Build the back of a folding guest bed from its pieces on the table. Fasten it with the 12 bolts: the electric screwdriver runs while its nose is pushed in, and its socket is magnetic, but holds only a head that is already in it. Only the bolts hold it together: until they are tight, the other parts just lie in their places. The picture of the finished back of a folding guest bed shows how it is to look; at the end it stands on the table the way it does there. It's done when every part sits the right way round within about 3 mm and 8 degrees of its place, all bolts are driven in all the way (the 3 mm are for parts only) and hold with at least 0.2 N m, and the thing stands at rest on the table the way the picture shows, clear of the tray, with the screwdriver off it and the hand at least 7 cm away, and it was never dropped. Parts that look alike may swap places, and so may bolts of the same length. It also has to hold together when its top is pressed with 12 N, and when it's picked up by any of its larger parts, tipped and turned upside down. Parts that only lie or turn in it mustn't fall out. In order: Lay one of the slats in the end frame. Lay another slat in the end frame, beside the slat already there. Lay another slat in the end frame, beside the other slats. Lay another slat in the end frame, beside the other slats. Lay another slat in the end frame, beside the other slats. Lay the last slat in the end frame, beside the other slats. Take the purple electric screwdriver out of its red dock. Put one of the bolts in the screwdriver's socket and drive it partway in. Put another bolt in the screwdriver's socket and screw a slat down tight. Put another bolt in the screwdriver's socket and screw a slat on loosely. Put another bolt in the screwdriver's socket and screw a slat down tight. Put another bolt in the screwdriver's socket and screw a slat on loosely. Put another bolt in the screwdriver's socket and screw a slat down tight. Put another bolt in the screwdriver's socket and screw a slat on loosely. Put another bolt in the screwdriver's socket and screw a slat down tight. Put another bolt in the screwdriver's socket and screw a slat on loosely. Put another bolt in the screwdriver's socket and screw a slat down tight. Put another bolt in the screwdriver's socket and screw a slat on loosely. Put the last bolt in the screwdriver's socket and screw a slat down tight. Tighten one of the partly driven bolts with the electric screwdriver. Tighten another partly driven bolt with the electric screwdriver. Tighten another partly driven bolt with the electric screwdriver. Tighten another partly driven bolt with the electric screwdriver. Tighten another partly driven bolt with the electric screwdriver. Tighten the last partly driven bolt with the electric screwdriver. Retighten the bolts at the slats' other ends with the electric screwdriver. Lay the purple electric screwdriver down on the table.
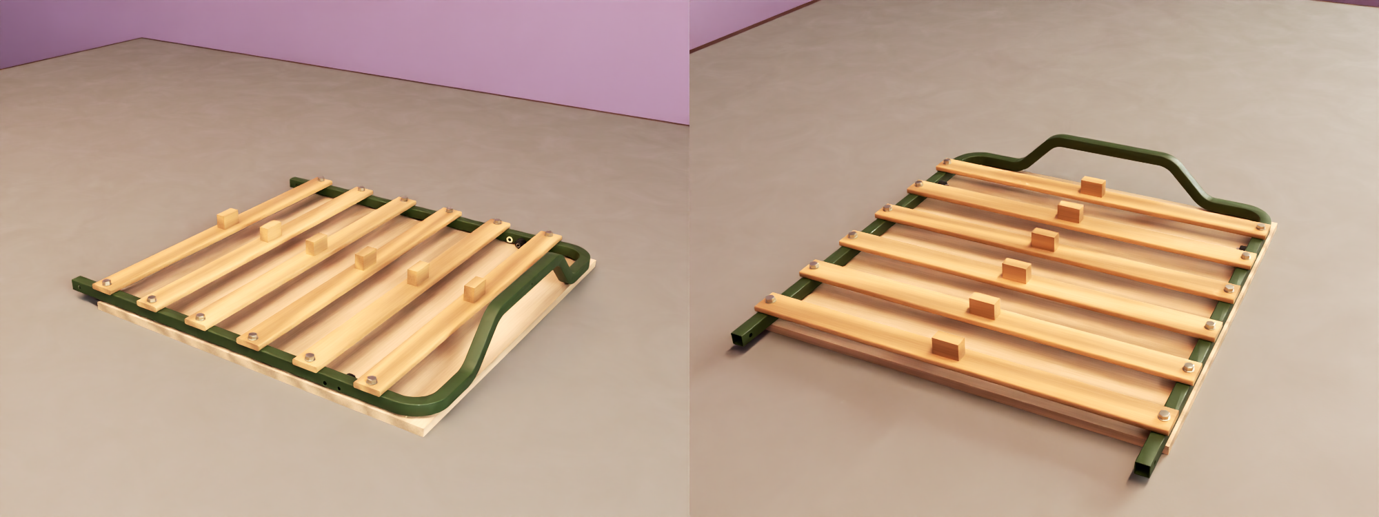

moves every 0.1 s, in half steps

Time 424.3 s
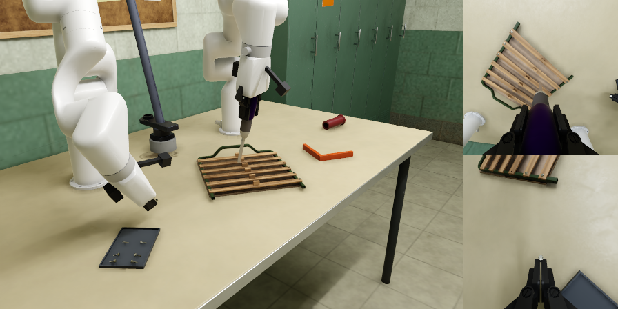C522 R445617465526580555564528429002e401493502 L507571503491599512442504419036e505501601

R537494590534472433500 L404480474491502492500
R532494584530478434500 L402476472488502491500
R533492575526482439500 L404472471488502491500
R524494557519488452500 L404470468490502490500
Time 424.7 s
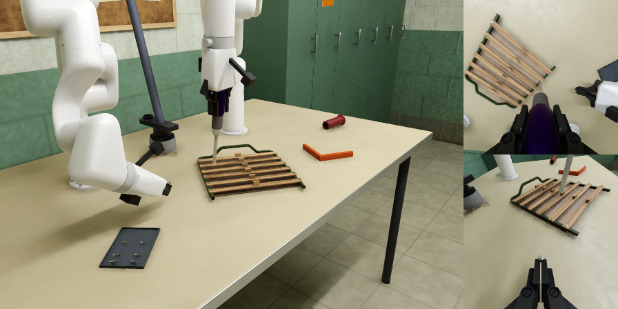C522 R452616479544555571581509442002e404496495 L489567498496600505441502419036e499501601

R518496539513492467500 L405474470491502492500
R509498518507498482500 L404478471491504492500
R503500508 L407480471490502490500
L411488473491502492500
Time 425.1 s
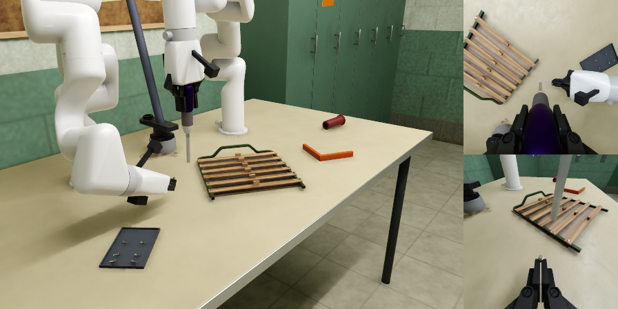C522 R454616484549544575584499446002e406498492 L466562491504600497440500420036e492505596

L423496476492502493500
L452510481494502495500
L473520488
L489520493497500500500
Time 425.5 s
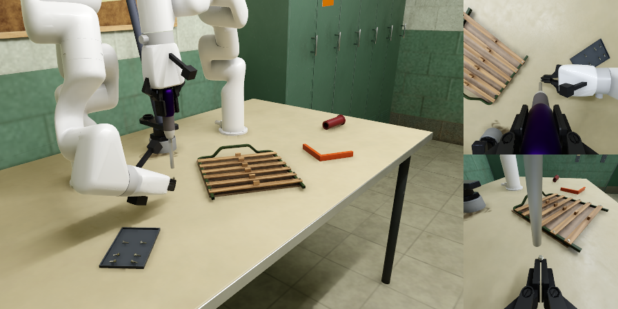C522 R454616484549544575584500445002e406498491 L457564488507600494439499421036e486509593

L498518497
hold
L500502500
hold
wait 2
